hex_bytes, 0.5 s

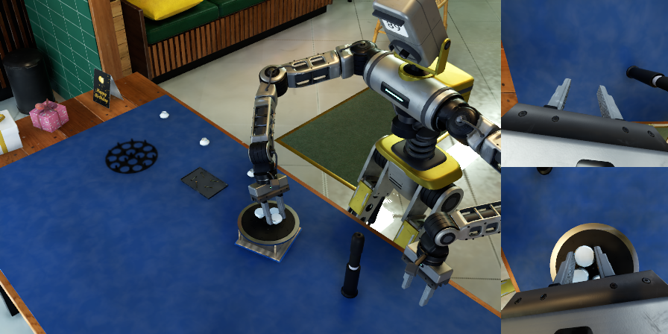R 65 1176 1188, 22 91 -36, -85 0 -52, 36. L 395 1105 853, -12 99 -7, -51 0 86, 50. Base. Camera 1280, -1 64 77, 100 1 0

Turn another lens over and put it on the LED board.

7CD7FA86D800800800B2E7F77F48048008008008B5800800800
